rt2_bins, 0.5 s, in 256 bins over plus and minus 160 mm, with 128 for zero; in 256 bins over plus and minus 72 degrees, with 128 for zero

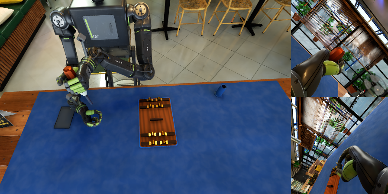R 538 -6 124, 8 100 7, 100 -7 -1, 0, tips 18 40 107, 20 52 108, 6 45 64, -10 43 57, -22 42 51. L 556 -77 429, 63 -77 6, -75 -63 -18, 0, tips 35 -64 102, 20 -37 68, 6 -36 68, -9 -32 63, -22 -31 61. Base. Camera 860 225 824, -53 0 -85, 4 100 -2

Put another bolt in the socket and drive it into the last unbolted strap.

0 128 128 128 128 128 128 255 128 128 128 128 128 128 128 128 128 128 128 128 128 128 128 129 131 116 126 128 127 255 128 128 128 128 128 128 128 128 128 128 128 128 128 128 128 128 128 128
